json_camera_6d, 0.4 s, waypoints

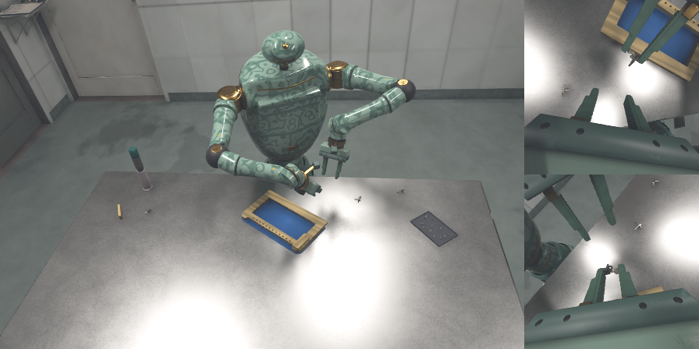R 213 54 1658, 54 23 81, 65 50 -57, 24. L 278 -3 1700, -10 90 42, -88 -28 39, 46. Base. Camera 1282, -11 -74 -66
{"right": {"position": [0.213, 0.054, 1.658], "rotation": [0.535, -0.836, -0.121, 0.651, 0.499, -0.572], "gripper": 0.024}, "left": {"position": [0.278, -0.003, 1.700], "rotation": [-0.472, 0.323, -0.820, -0.875, -0.282, 0.393], "gripper": 0.046}, "base": [0.000, 0.000, 0.000]}

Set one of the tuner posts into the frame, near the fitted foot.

{"right": {"position": [0.181, 0.094, 1.632], "rotation": [0.817, -0.546, -0.185, 0.373, 0.745, -0.553], "gripper": 0.000}, "left": {"position": [0.307, 0.014, 1.703], "rotation": [-0.065, 0.486, -0.871, -0.997, -0.070, 0.035], "gripper": 0.046}, "base": [0.000, 0.000, 0.001]}
